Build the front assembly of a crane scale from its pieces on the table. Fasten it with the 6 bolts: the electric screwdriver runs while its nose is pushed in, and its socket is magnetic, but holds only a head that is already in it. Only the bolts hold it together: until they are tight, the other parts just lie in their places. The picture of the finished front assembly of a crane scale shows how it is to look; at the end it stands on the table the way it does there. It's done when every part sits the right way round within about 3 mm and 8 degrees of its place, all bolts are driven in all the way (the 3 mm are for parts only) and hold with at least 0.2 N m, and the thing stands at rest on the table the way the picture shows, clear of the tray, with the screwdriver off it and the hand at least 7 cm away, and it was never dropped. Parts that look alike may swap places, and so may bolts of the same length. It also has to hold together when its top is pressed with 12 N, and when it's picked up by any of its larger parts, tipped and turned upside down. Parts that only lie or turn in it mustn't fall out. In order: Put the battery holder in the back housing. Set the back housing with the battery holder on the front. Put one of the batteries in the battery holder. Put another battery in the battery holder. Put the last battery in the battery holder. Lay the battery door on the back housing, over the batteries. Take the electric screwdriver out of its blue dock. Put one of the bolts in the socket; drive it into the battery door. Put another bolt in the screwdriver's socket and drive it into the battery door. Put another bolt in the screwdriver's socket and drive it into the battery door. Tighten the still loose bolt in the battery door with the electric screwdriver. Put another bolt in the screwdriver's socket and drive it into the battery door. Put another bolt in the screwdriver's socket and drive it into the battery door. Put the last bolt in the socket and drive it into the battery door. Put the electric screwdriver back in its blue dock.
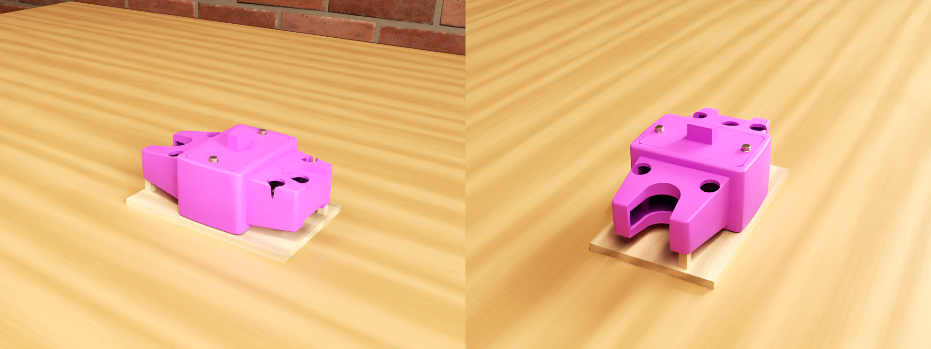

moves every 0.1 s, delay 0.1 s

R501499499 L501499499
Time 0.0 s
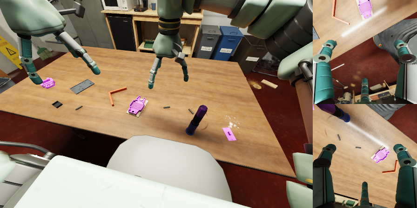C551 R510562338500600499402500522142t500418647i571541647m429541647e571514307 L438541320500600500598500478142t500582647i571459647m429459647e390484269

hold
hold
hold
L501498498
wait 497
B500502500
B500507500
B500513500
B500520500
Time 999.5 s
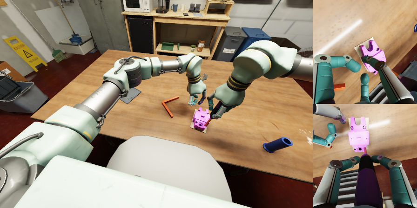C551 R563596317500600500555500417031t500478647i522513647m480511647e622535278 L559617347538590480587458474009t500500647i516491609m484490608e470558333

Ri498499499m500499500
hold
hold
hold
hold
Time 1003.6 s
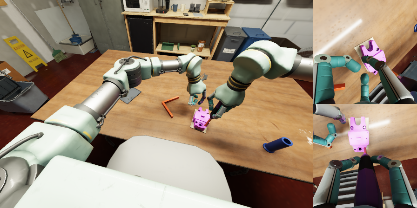C551 R564596316500600500555500417029t500479646i521512646m481510646e622535278 L559617347538590480587458474009t500500647i516491609m484490608e470558333

hold
Rm503499499
Rm504498499
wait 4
Rm503499499
Ri496498499
Rt500502499
Rm502499499
hold
hold
Rm503499499
Rt500503499i496497498m504498498
Ri495497498
hold
Rt500504499
Ri494496497m505498498
hold
Ri495497498m504498499
Rt500503499i496497498m504499499
Rt500502499m503499499
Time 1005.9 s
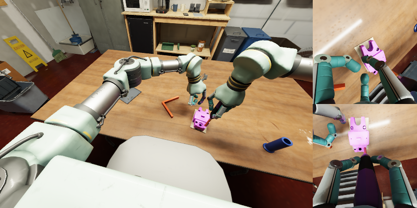C551 R563596316500600500556500417029t500479646i521512646m480510646e622535278 L559617347538590480587458474009t500500647i516491609m484490608e470558333

Ri497498499
Rm502499499
hold
Ri495497498m503499499
Rt500503499m504498499
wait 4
Rt500502499i496498499m503499499
Rm502499499
hold
hold
Ri496497498m503499499
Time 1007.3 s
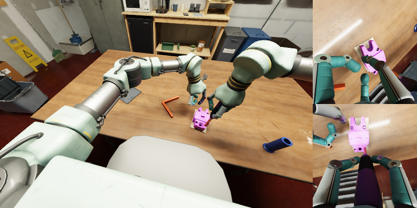C551 R564596316500600500555500417029t500479646i521513647m480510646e622535278 L559617347538590480587458474009t500500647i516491609m484490608e470558333

Rt500503499
Ri495497498m504499498
R499500499t500505498i493496497m506497497
R499504499t500507497i491495496m508496496
R499508499
R499511499
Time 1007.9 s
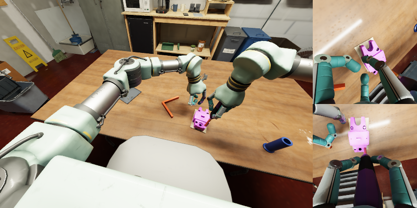C551 R564597317500600500556500417028t500480646i521512646m481510645e622536278 L559617347538590480587458474009t500500647i516491609m484490608e470558333

R499513499
R500515498
R500517498
R501517498
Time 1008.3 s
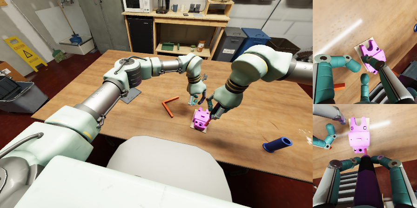C551 R568597317500600501555501417027t500481645i521512645m481510644e627536279 L563616347538590480587458474009t500500647i516491609m484490608e475557334

R501517498
R502518498
hold
R502519497
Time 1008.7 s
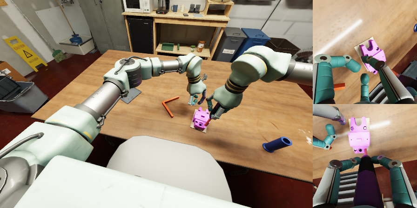C550 R565599318500600501555501417027t500481645i521513645m481510644e624538279 L560618348538590480587458474009t500500647i516491609m484490608e472559335

hold
hold
hold
hold
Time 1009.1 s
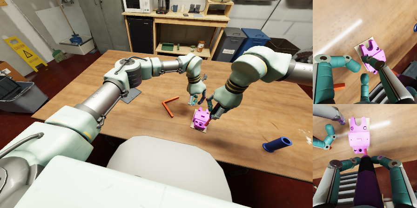C550 R565600318500600501555501417027t500481645i521513645m481510644e624538279 L560618348538590480587458474009t500500647i516491609m484490608e473559335

hold
hold
Re501516503
hold
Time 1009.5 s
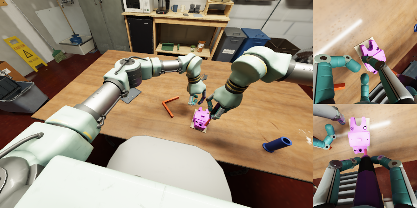C550 R565600318500600501555501417027t500481645i521513645m481510644e624538279 L560618348538590480587458474009t500500647i516491609m484490608e473559335

hold
Rt500507497i489493496m510496497
R502518497t500513494i481489491m517491492
R502519497t500518491i475485486m524487487
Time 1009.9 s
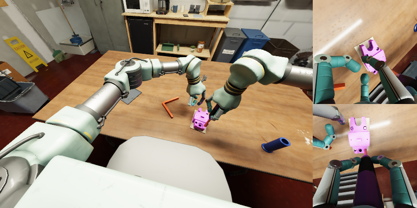C550 R565602318499600501555501417027t500481645i521512645m481510644e624542280 L560619348538590480587458474009t500500647i516491609m484490608e473560335

Rt500519491
hold
hold
R502519498
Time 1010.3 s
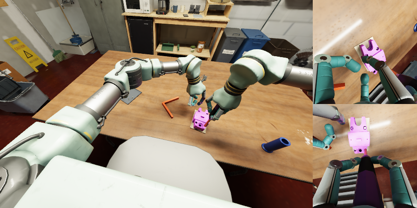C550 R565602318499600501555502417026t500481645i520512645m482509644e624542280 L560619348538590480587458474009t500500647i516491609m484490608e473560335

hold
hold
R501519497
hold
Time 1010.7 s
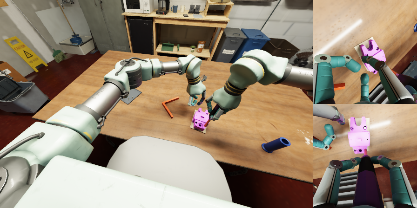C550 R565602318499600501555501417026t500481645i520512645m482509644e625542280 L560619348538590480587458474009t500500647i516491609m484490608e473560335

R502520497
hold
R502519497
hold
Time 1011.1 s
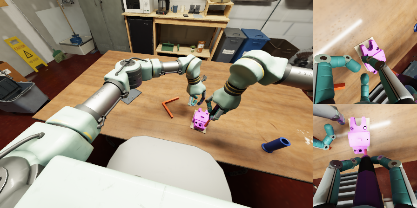C550 R565602318499600501555502417026t500482645i520512645m482509644e625542280 L560619348538590480587458474009t500500647i516491609m484490608e473560335

hold
hold
R502519497
hold
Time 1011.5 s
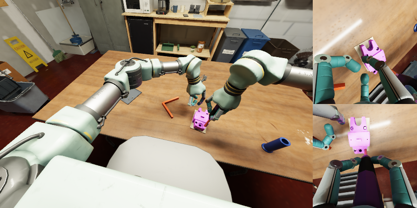C550 R565602318499600501555502417026t500482645i520512645m482509644e624542280 L560619348538590480587458474009t500500647i516491609m484490608e473560335

R502520497
hold
hold
R502519498
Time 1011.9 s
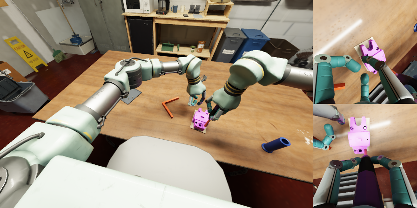C550 R565602318499600501555502417026t500482645i520512645m482509644e625542280 L560619348538590480587458474009t500500647i516491609m484490608e473560335

hold
hold
R502519497
R502519497
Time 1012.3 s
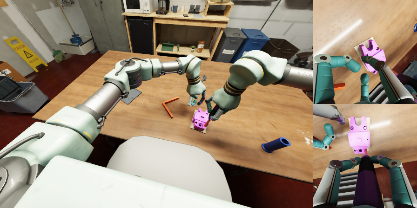C550 R565602318499600501556501417026t500481645i521511645m483510644e624542280 L560619348538590480587458474009t500500647i516491608m484490608e473560335

hold
hold
hold
hold
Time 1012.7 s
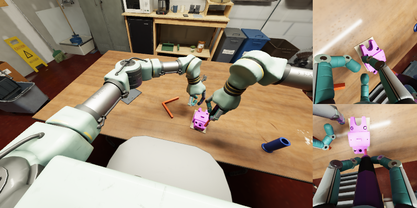C550 R565602318499600501555501417026t500481645i520512645m482509644e624542280 L560619348538590480587458474009t500500647i516491608m484490608e473560335

hold
hold
hold
hold
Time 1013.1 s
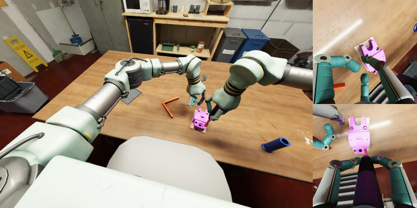C550 R565602318499600501555501417026t500481645i520512645m482509644e624542280 L560619348538590480587458474009t500500647i516491609m484490608e473560335

hold
hold
hold
hold
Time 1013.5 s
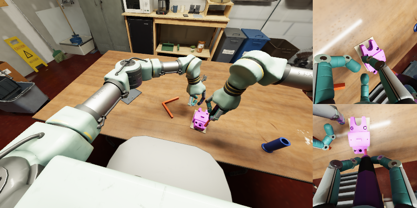C550 R565602318499600501555501417026t500481645i520512645m482509644e624542280 L560619348538590480587458474009t500500647i516491609m484490608e473560335

hold
hold
hold
hold
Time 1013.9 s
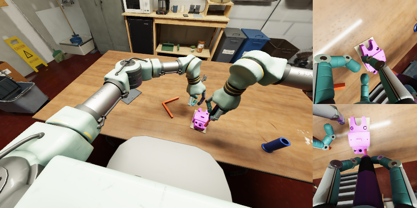C550 R565602318499600501555501417026t500481645i520512645m482509644e624542280 L560619348538590480587458474009t500500647i516491609m484490608e473560335

hold
hold
hold
hold
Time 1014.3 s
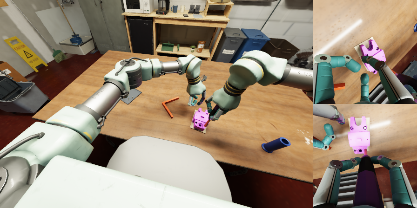C550 R565602318499600501555501417026t500481645i520512645m482509644e624542280 L560619348538590480587458474009t500500647i516491609m484490608e473560335

hold
hold
hold
hold
